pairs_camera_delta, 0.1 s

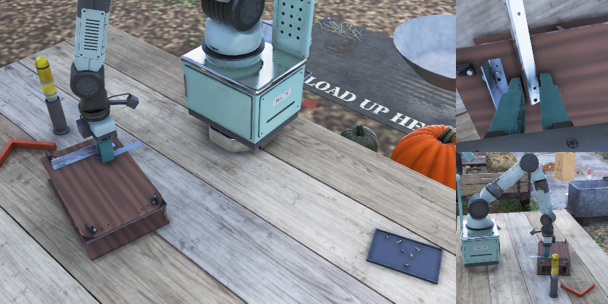R -303 2 1192, 0 73 68, 57 56 -60, 21. Camera 871, -1 -75 -66

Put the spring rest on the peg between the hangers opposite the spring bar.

position x=+0 y=+1 z=+1 rotation rx=-0.1 ry=-0.2 rz=-0.1
